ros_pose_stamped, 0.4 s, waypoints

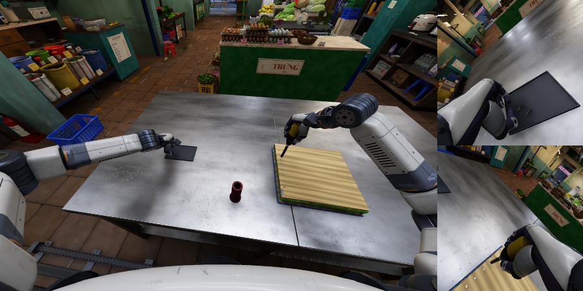R 540 -288 188, 0 7 -100, 97 26 1, 27, tips 16 24 124, 24 65 125, 6 67 125, -10 43 56, -22 42 51. L 617 242 22, 6 -1 -100, -100 4 -6, 3, tips 18 -33 106, 18 -60 107, 6 -44 74, -10 -40 66, -21 -39 60. Base. Head 0 48. Camera 129 0 597, 67 0 -74, 0 -100 0
right_pose: {position: {x: 0.5396, y: -0.2878, z: 0.1883}, orientation: {x: -0.607, y: -0.794, z: -0.027, w: 0.023}}
right_gripper: {position: 0.0271}
right_thumb: {thumb_x: 0.0157, thumb_y: 0.0238, thumb_z: 0.1242}
right_index: {index_x: 0.0240, index_y: 0.0649, index_z: 0.1254}
right_middle: {middle_x: 0.0060, middle_y: 0.0668, middle_z: 0.1253}
right_ring: {ring_x: -0.0101, ring_y: 0.0435, ring_z: 0.0558}
right_little: {little_x: -0.0217, little_y: 0.0416, little_z: 0.0510}
left_pose: {position: {x: 0.6166, y: 0.2417, z: 0.0216}, orientation: {x: -0.694, y: 0.720, z: -0.024, w: 0.020}}
left_gripper: {position: 0.0035}
left_thumb: {thumb_x: 0.0175, thumb_y: -0.0334, thumb_z: 0.1061}
left_index: {index_x: 0.0181, index_y: -0.0602, index_z: 0.1072}
left_middle: {middle_x: 0.0063, middle_y: -0.0435, middle_z: 0.0743}
left_ring: {ring_x: -0.0101, ring_y: -0.0402, ring_z: 0.0658}
left_little: {little_x: -0.0213, little_y: -0.0388, little_z: 0.0596}
base: {forward: 0.0000, left: 0.0000, turn_left: 0.000}
head: {pan: 0.001, tilt: 0.837}

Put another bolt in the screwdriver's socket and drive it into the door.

right_pose: {position: {x: 0.5394, y: -0.2878, z: 0.1895}, orientation: {x: -0.607, y: -0.794, z: -0.027, w: 0.023}}
right_gripper: {position: 0.0117}
right_thumb: {thumb_x: 0.0182, thumb_y: 0.0527, thumb_z: 0.1142}
right_index: {index_x: 0.0218, index_y: 0.0519, index_z: 0.1213}
right_middle: {middle_x: 0.0062, middle_y: 0.0537, middle_z: 0.1202}
right_ring: {ring_x: -0.0102, ring_y: 0.0436, ring_z: 0.0556}
right_little: {little_x: -0.0209, little_y: 0.0408, little_z: 0.0518}
left_pose: {position: {x: 0.6105, y: 0.2337, z: 0.0061}, orientation: {x: -0.719, y: 0.695, z: -0.015, w: 0.017}}
left_gripper: {position: 0.0036}
left_index: {index_x: 0.0180, index_y: -0.0602, index_z: 0.1072}
left_middle: {middle_x: 0.0061, middle_y: -0.0437, middle_z: 0.0738}
left_ring: {ring_x: -0.0101, ring_y: -0.0401, ring_z: 0.0658}
left_little: {little_x: -0.0211, little_y: -0.0387, little_z: 0.0595}
base: {forward: 0.0000, left: 0.0002, turn_left: 0.000}
